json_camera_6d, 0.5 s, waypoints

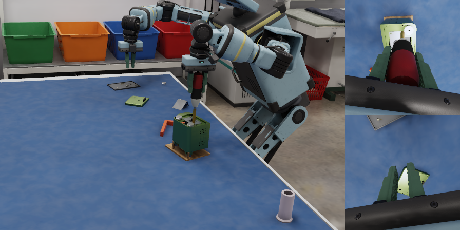R -209 -244 2356, -5 93 38, 93 -9 36, 16. L 85 -92 1698, -6 93 37, -95 6 -31, 37. Base. Camera 807, 5 -93 -37
{"right": {"position": [-0.209, -0.244, 2.356], "rotation": [-0.368, -0.368, 0.854, 0.928, -0.093, 0.360], "gripper": 0.016}, "left": {"position": [0.085, -0.092, 1.698], "rotation": [0.313, 0.374, -0.873, -0.948, 0.065, -0.312], "gripper": 0.037}, "base": [0.000, 0.000, 0.000]}

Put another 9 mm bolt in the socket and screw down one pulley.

{"right": {"position": [-0.218, -0.232, 2.395], "rotation": [0.332, -0.339, 0.880, 0.942, 0.169, -0.290], "gripper": 0.019}, "left": {"position": [0.085, -0.086, 1.699], "rotation": [0.313, 0.371, -0.874, -0.948, 0.069, -0.311], "gripper": 0.000}, "base": [0.000, 0.000, 0.000]}
